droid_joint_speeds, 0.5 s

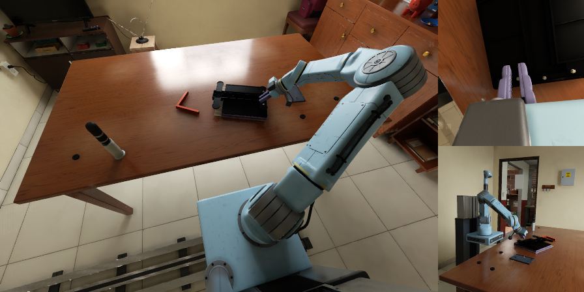R joints 62 51 47 96 -8 56 -116, 559 -185 86, 24 59 -77, 93 -36 1, 12. Torso joints 423. Base. Camera 8 168 636, 52 -13 -84, -24 -97 0

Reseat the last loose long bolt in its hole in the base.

[0.00, 0.05, -0.01, -0.02, -0.01, -0.01, -0.02, 0.84, 0.000, 0.000, 0.000, 0.000]
